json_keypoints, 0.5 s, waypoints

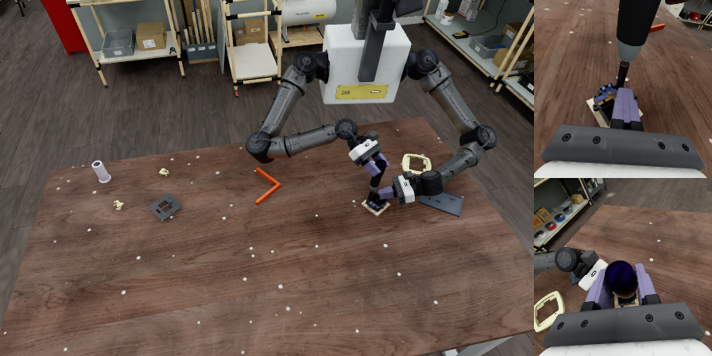R 498 -15 964, 70 58 -42, 64 -77 0, 37. L 492 30 815, 0 -94 -33, -100 0 -1, 0. Base. Camera 1284 -388 1824, -66 -1 -75, 1 100 -2
{"right": {"points": [413.8, -84.9, 1014.2, 479.2, 7.0, 964.3, 515.9, -36.8, 964.4]}, "left": {"points": [491.8, 142.9, 855.2, 482.4, 29.8, 815.0, 502.4, 29.8, 815.2]}, "base": [0.0, 0.0, 0.000]}

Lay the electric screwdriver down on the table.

{"right": {"points": [413.5, -84.8, 1022.9, 490.6, -7.1, 972.6, 504.0, -23.3, 972.5]}, "left": {"points": [489.8, 143.0, 851.4, 480.4, 30.3, 810.2, 500.4, 30.3, 810.3]}, "base": [0.7, 0.2, 0.000]}
